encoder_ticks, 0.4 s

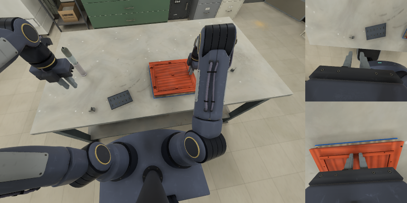R joints -6 51 -40 75 13 55 65, 548 -362 54, -1 0 -100, -100 2 1, 17. L joints 18 1 20 101 -21 80 5, 373 290 281, -1 0 -100, 0 -100 0, 23. Torso joints 455. Base. Camera 35 -10 689, 45 -7 -89, -16 -99 0
1976,2625,1596,2905,2196,2678,2785,17,2257,2063,2272,3194,1813,2954,2109,23,455,0,0,2048

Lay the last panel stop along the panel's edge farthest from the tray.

1976,2626,1596,2904,2196,2678,2786,32,2257,2063,2272,3193,1813,2954,2109,23,455,0,0,2048
